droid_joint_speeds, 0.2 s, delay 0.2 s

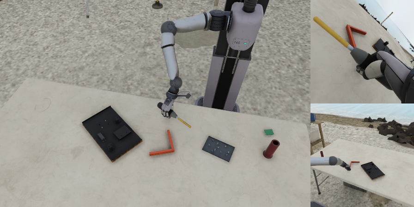R joints 97 65 44 95 38 34 -80, 520 -336 35, 6 13 -99, 88 -48 -1, 0, tips 13 37 101, 18 42 103, 4 37 101, -10 38 100. Torso joints 787. Base. Camera 1360 -216 1125, -64 -15 -76, -22 98 -1

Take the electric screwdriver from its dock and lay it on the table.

[0.00, 0.00, 0.00, 0.00, 0.00, 0.00, 0.00, 1.00, 0.000, 0.000, 0.000, 0.000, 0.000, 0.000, 0.000, 0.000, 0.000, 0.000, 0.000, 0.000, 0.000, 0.000, 0.000, 0.00]
